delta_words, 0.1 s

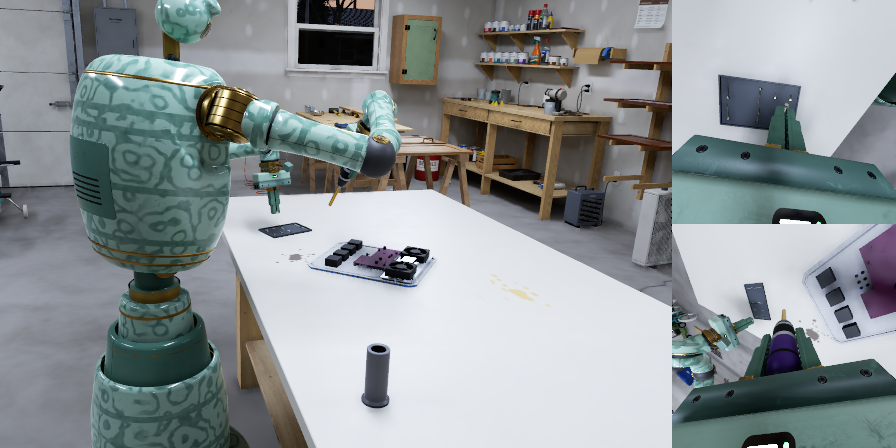R 46 308 1589, -35 86 36, 60 50 -62, 32. L -175 476 1747, 13 98 -15, -84 3 -55, 2. Base. Camera 557, 1 28 96, 100 -4 0

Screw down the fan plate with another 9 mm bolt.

R up 1 close 32 L left 3 up 19 near 41 tipnear 8 ccw 1 tipright 5 close 2 B500500500
